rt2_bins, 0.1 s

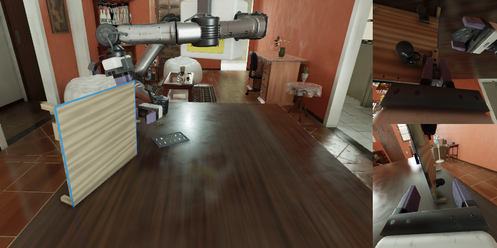R 538 -55 133, 99 14 1, 14 -99 3, 73. L 617 -39 274, -4 26 -96, -99 -15 0, 13. Base. Camera 1181 548 466, -79 -47 -39, -52 86 1

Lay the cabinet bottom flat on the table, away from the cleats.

0 135 134 123 127 129 128 146 128 128 128 128 128 128 255 128 128 128
